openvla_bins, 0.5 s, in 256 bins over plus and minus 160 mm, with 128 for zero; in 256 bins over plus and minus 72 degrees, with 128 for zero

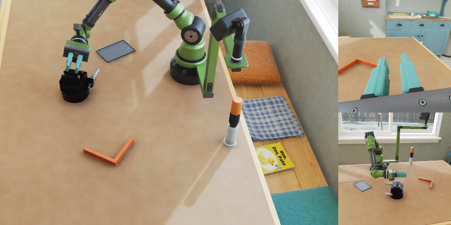R -355 -165 1818, -4 72 -69, -96 -21 -16, 22. Camera 1354, 4 -71 -70

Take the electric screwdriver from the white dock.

185 167 70 157 92 128 93
